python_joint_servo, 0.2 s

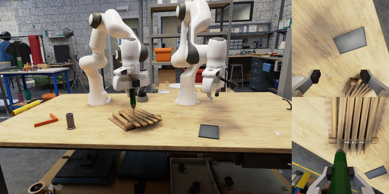R joints 69 22 -32 114 15 48 -11, 528 21 196, 1 0 -100, -64 76 0, 29. L joints -19 1 9 143 0 36 -135, 520 440 180, -1 0 -100, 82 -57 0, 80. Camera 1460 198 436, -96 -11 -26, -10 99 -4
right.servo_j([1.210, 0.380, -0.555, 1.997, 0.266, 0.833, -0.193])
right.gripper.move(0.029)
left.servo_j([-0.337, 0.017, 0.165, 2.494, -0.002, 0.636, -2.351])
left.gripper.move(0.080)

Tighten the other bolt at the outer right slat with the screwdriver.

right.servo_j([1.206, 0.382, -0.550, 2.007, 0.276, 0.818, -0.202])
right.gripper.move(0.000)
